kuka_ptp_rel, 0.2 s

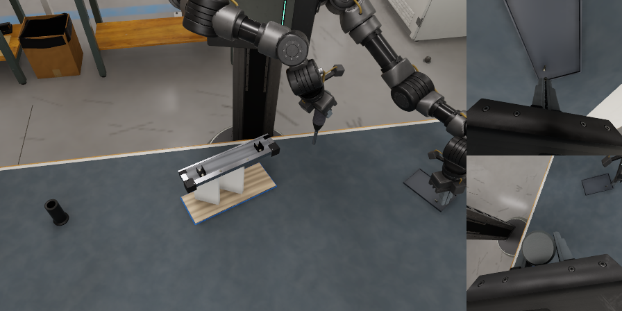R joints 110 -16 -106 68 -47 47 58, 436 210 296, -37 38 -85, 71 71 1, 37. L joints 41 40 17 48 -83 -75 62, 543 641 39, 15 15 -98, -27 96 10, 2. Torso joints 722. Base. Camera 1267 30 1099, -62 -6 -78, -10 99 1

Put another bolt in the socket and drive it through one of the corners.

R: PTP_REL {A1 -0.02, A2 -0.20, A3 -0.15, A4 -0.34, A5 0.02, A6 0.19, A7 -0.09}
R: GRIP(27.2)
L: PTP_REL {A1 -5.61, A2 -0.60, A3 -2.70, A4 10.77, A5 6.37, A6 4.77, A7 -11.06}
L: GRIP(0.0)
